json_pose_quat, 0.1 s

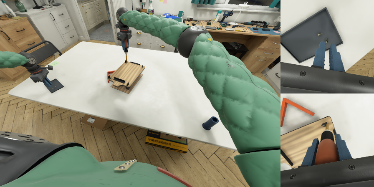R 894 336 220, 1 3 -100, 94 -35 0, 34. L 506 834 54, -1 0 -100, -92 -39 1, 11. Camera 137 29 605, 63 15 -76, 24 -97 1
{"right": {"position": [0.894, 0.336, 0.220], "rotation": [0.011, -0.823, -0.568, -0.014], "gripper": 0.034}, "left": {"position": [0.506, 0.834, 0.054], "rotation": [0.001, 0.833, -0.553, -0.003], "gripper": 0.011}}

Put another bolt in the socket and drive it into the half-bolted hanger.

{"right": {"position": [0.894, 0.335, 0.216], "rotation": [0.014, -0.825, -0.565, -0.017], "gripper": 0.000}, "left": {"position": [0.506, 0.834, 0.055]}}
